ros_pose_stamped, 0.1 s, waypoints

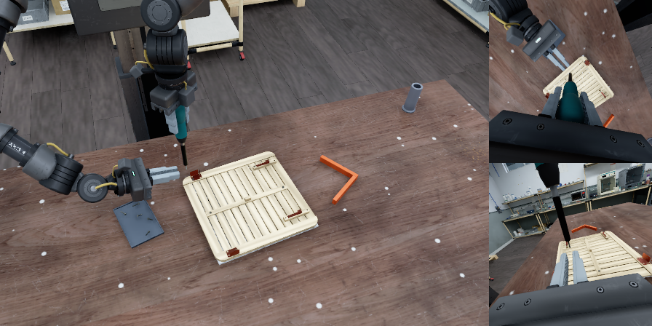R 433 -23 154, -8 98 -18, 100 8 0, 10. L 430 10 322, 0 0 -100, -66 75 0, 34. Base. Camera 1189 -86 1007, -63 22 -74, 32 95 1
right_pose: {position: {x: 0.4332, y: -0.0232, z: 0.1537}, orientation: {x: -0.519, y: -0.566, z: -0.433, w: 0.471}}
right_gripper: {position: 0.0095}
left_pose: {position: {x: 0.4304, y: 0.0103, z: 0.3221}, orientation: {x: -0.350, y: 0.937, z: 0.003, w: 0.000}}
left_gripper: {position: 0.0344}
base: {forward: 0.0000, left: 0.0000, turn_left: 0.000}

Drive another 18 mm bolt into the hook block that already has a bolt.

right_pose: {position: {x: 0.4234, y: -0.0788, z: 0.1361}, orientation: {x: -0.572, y: -0.659, z: -0.340, w: 0.350}}
right_gripper: {position: 0.0098}
left_pose: {position: {x: 0.4164, y: 0.0692, z: 0.3391}, orientation: {x: -0.415, y: 0.910, z: 0.003, w: 0.000}}
left_gripper: {position: 0.0004}
